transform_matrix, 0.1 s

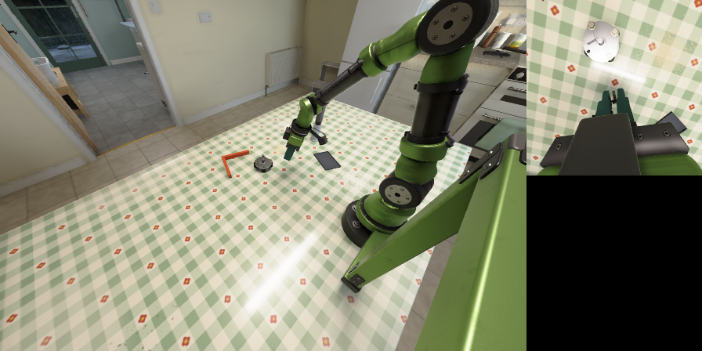R 367 -5 89, 21 7 -97, 48 -88 4, 13. Camera 38 445 547, 50 -47 -73, -69 -73 0
matrix: 0.852 0.478 0.211 0.367 0.474 -0.877 0.074 -0.005 0.221 0.037 -0.975 0.089; gripper: 0.013

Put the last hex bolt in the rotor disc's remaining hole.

matrix: 0.796 0.562 0.227 0.369 0.561 -0.825 0.073 -0.001 0.228 0.069 -0.971 0.088; gripper: 0.000
